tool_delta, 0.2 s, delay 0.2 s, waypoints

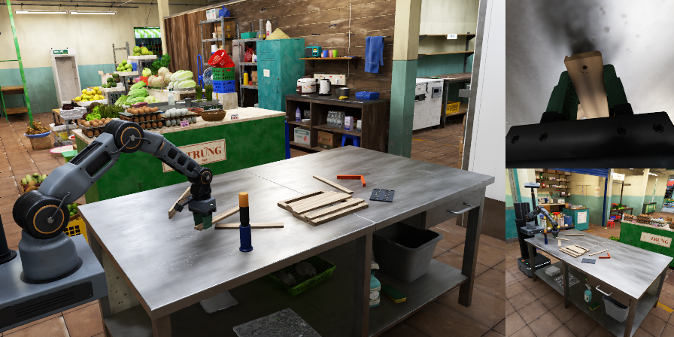R -211 613 1392, 0 100 -1, -79 1 61, 33. Base. Camera 1415, -1 28 96, 100 4 0

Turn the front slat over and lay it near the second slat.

R444557500499500557467 B500500500
